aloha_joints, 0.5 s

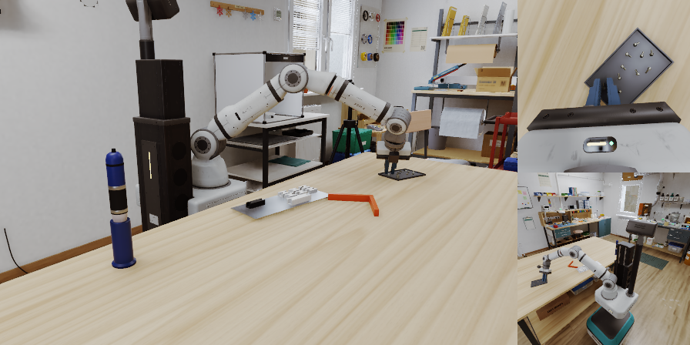R joints 66 48 69 32 68 -107, 433 -561 783, 44 23 -87, 46 -89 0, 11. Torso joints 306. Base. Camera -979 -1077 1147, 75 61 -25, 63 -78 0
[1.150, 0.845, 1.204, 0.565, 1.191, -1.874, 0.10, 0.306, 0.000, 0.000, 0.000]

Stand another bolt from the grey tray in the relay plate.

[1.151, 0.844, 1.222, 0.572, 1.167, -1.866, 0.00, 0.306, 0.000, 0.000, 0.000]
